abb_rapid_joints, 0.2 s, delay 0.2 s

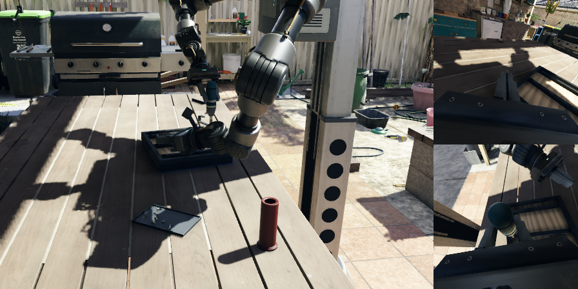R joints 77 27 -123 117 -13 -1 -125, 322 -1 195, -25 73 -64, 95 32 0, 36. L joints 41 43 -119 91 57 -7 -124, 497 201 111, 80 -56 -21, -57 -82 0, 2. Torso joints 865. Base. Camera 453 1439 543, -10 -93 -34, -99 10 2
T_ROB_R: MoveAbsJ [77.3,27.1,-123.1,117.1,-13.5,-1.3,-125.0], vmax, fine, tool0;
T_ROB_R: g_MoveTo 35.9;
T_ROB_L: MoveAbsJ [41.3,43.1,-118.9,91.3,56.9,-7.4,-123.8], vmax, fine, tool0;
T_ROB_L: g_MoveTo 1.9;
Set_torso [864.9];
Set_base [0.0,0.0,0.0];

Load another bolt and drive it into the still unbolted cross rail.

T_ROB_R: MoveAbsJ [82.8,27.7,-122.0,122.4,-14.8,-2.1,-119.3], vmax, fine, tool0;
T_ROB_R: g_MoveTo 0.4;
T_ROB_L: MoveAbsJ [41.8,43.6,-119.0,92.5,56.8,-7.8,-124.2], vmax, fine, tool0;
T_ROB_L: g_MoveTo 3.4;
Set_torso [860.0];
